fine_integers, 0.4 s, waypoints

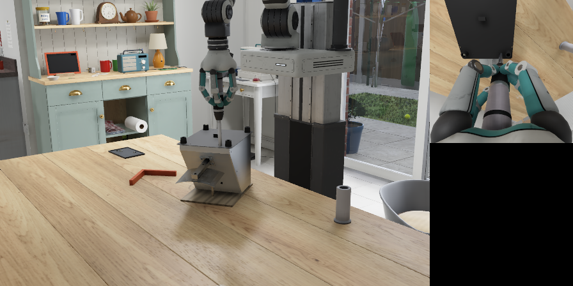R 509 260 324, -2 0 -100, 31 95 -1, 22, tips 0 -20 146, 14 -10 145, 14 10 145, -4 20 145, -19 14 142. Base. Camera 1340 1481 571, -54 -81 -24, -83 56 -2
50909,25966,32367,-4945,-30872,94,2239,0,-1997,14562,1392,-1016,14480,1414,959,14454,-356,2022,14535,-1950,1353,14164,0,0,0

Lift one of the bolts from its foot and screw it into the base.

50968,25846,31791,-4967,-30931,256,739,-100,37,13351,184,962,13478,-1301,424,13133,-156,-1378,12535,1137,-1738,12814,-15,-6,-2
